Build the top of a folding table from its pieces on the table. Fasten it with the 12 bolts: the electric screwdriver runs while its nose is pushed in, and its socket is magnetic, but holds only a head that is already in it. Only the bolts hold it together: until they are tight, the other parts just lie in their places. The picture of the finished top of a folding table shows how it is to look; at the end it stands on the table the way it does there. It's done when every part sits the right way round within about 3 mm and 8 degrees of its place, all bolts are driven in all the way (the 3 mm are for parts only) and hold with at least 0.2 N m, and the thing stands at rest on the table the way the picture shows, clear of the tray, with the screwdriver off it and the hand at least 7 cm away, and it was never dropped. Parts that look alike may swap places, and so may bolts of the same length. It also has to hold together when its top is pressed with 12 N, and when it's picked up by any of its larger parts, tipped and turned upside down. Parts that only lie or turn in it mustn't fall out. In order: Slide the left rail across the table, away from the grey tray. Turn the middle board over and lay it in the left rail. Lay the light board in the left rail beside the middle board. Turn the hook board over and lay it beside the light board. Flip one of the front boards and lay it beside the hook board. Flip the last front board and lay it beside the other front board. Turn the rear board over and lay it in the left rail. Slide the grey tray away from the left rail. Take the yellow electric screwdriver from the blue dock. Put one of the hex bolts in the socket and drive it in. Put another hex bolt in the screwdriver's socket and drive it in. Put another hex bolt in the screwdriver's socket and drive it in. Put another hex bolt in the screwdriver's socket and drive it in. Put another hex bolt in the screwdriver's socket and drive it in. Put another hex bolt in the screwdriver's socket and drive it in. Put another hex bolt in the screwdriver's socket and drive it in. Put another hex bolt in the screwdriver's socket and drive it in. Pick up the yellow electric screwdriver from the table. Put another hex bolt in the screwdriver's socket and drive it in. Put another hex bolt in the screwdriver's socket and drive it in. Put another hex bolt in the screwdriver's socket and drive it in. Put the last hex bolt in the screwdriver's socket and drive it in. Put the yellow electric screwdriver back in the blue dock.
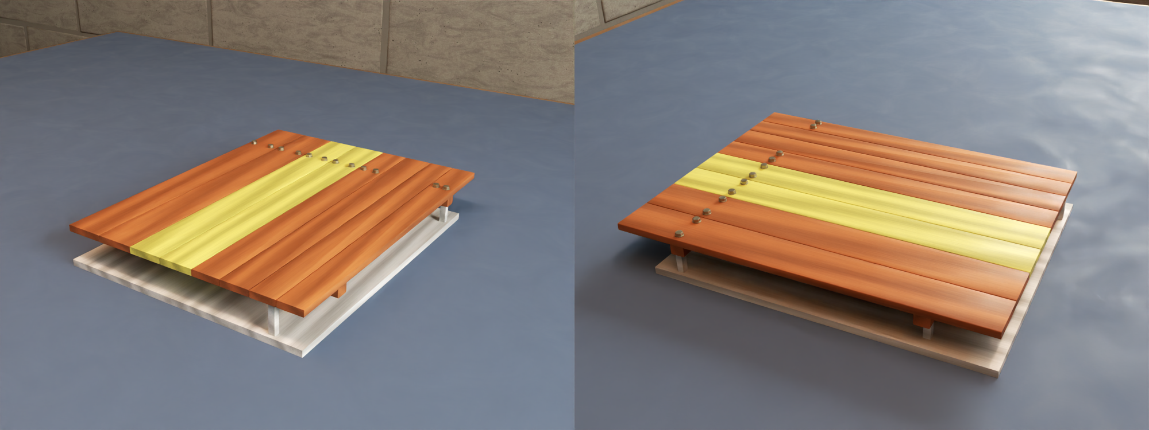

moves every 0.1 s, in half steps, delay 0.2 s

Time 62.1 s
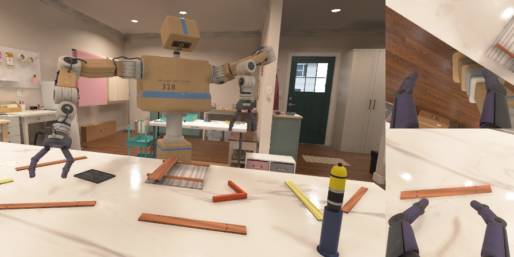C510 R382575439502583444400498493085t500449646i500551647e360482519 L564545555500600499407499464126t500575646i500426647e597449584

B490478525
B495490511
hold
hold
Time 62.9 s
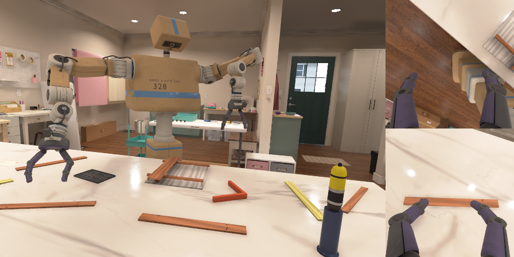C510 R385575432507583444401498484085t500449646i500551647e355482508 L556546564500600499411499455126t500575646i500426647e583450599

hold
hold
hold
hold
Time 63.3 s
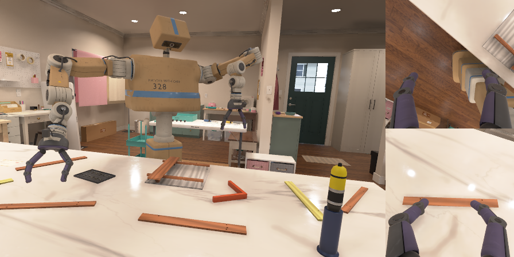C510 R385575432507583444401498484085t500449646i500551647e355482508 L556546564500600499411499455126t500575646i500426647e583450599

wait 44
R500498502
R502504496
R501512490
R500524480
R500536474
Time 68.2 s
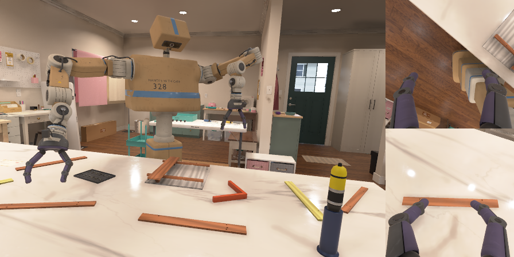C510 R385576432507583444401498484085t500449646i500551647e355483507 L556546564500600499411499455126t500575646i500426647e583450599

R502542472
R502544474498498500500
R500542480
R501532488
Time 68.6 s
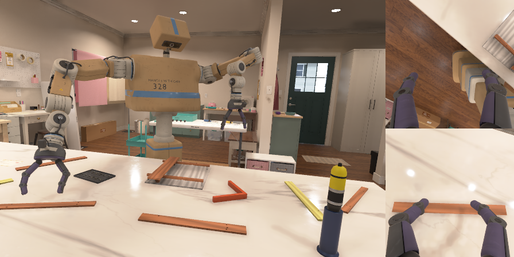C510 R385584426508583445401498484085t500449646i500551647e363489504 L556546564500600499411499455126t500575646i500426647e583450599

R500524496
R500518502
R500510504
R500504504
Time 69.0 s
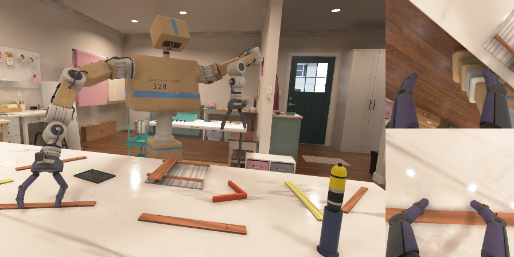C510 R385592422508583444402498483085t500449646i500551647e371497502 L556546564500600499411499455126t500575646i500426647e583450599

hold
hold
R500500504500500500500
hold
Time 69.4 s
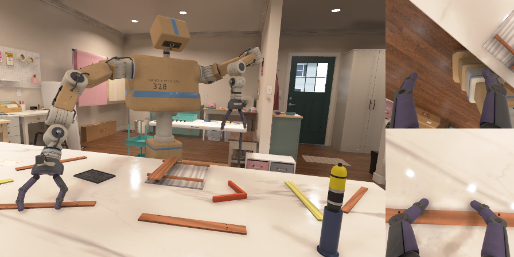C510 R385594422508582444401498483085t500449646i500551646e372499503 L556546564500600499411499455126t500575646i500426647e583450599

hold
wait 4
R498500506i500499501
R499500510t500501500
R499500518
